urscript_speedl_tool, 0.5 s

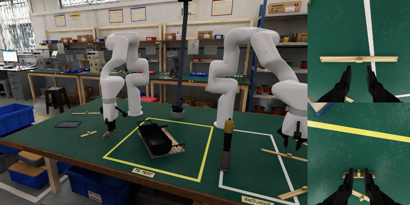R -258 465 1016, 0 100 0, -24 0 -97, 24. L 638 461 776, 0 100 0, -84 0 55, 34. Camera 530, -1 30 95, 100 2 0

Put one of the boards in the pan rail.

speedl(in_tool([-0.004, 0.000, 0.020, 0.00, 0.00, 0.00]), a=5) # right
rq_move(185) # right
speedl(in_tool([0.000, 0.000, 0.016, 0.00, 0.00, 0.00]), a=5) # left
rq_move(156) # left
